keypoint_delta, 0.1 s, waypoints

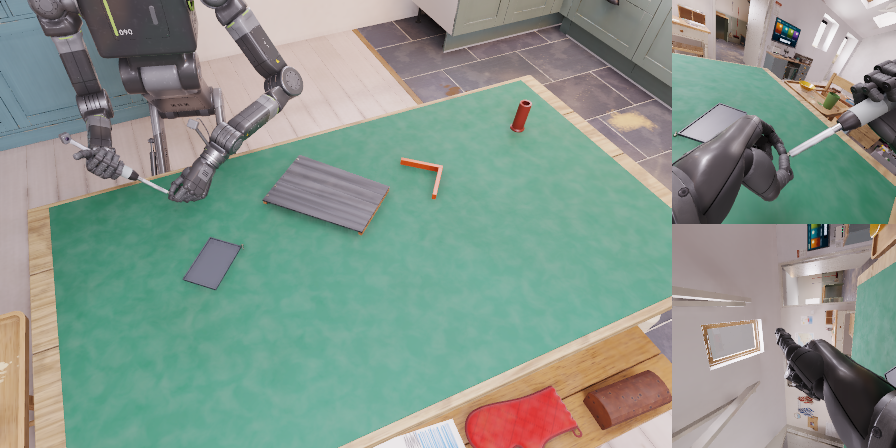R -538 785 911, 68 -73 -8, -7 5 -100, 0, tips 65 95 80, 22 40 71, 5 38 71, -11 35 68, -28 43 72. L -449 976 928, -82 56 -13, -13 4 99, 0, tips 19 -41 105, 19 -53 107, 7 -45 63, -10 -43 56, -22 -41 51. Base. Camera 1826, 0 76 65, 100 -1 0

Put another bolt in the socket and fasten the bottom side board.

R500500501500499500500499500t500500500i500503496m500503495r500502495l500500498 L501502483498498535494502534t503487491i502510494r501500500l501501501 B500500500
